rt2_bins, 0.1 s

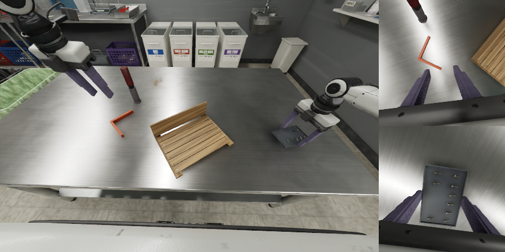R 508 -479 35, -1 0 -100, -96 -29 1, 96. L 514 329 255, 20 -4 -98, -17 -98 1, 56. Base. Head 2 51. Camera 147 1 530, 63 2 -78, 3 -100 0

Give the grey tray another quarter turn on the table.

0 128 128 129 128 128 149 85 128 128 128 128 128 128 143 128 128 128 128 128
